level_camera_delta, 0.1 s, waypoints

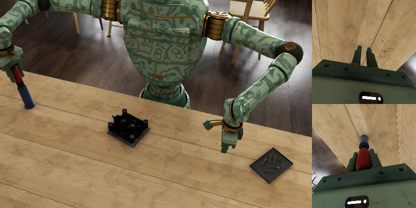R -579 743 898, 0 100 0, -46 0 -89, 34. L 276 848 618, 0 100 0, 20 0 98, 16. Base. Camera 917, 1 71 71, 100 -2 0

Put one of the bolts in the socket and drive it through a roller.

R501499501501500500466 L569500477500496499500 B500500500
